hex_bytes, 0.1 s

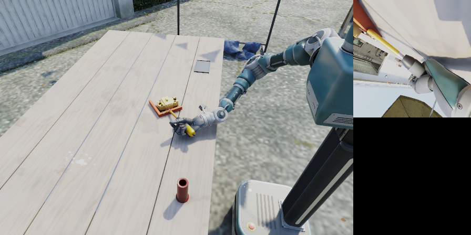R -21 695 707, -80 -56 -22, -48 82 -33, 0, tips 11 47 121, 17 52 124, 6 39 72, -10 39 71, -23 38 69. Base. Camera 1538, 0 69 73, 100 1 0

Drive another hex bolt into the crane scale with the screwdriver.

8007F780381C8007FFFF4800800800800800800800800800800800800800800800800800800
